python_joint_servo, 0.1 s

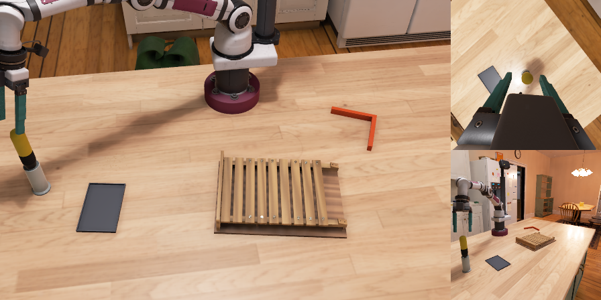R joints 63 55 33 -19 86 -43, 304 -541 249, 24 -24 -94, -72 -69 0, 60. Camera 1131 -171 995, -67 9 -74, 13 99 0
arm.servo_j([1.099, 0.956, 0.585, -0.329, 1.510, -0.748])
arm.gripper.move(0.060)

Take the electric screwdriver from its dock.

arm.servo_j([1.102, 0.973, 0.578, -0.325, 1.490, -0.746])
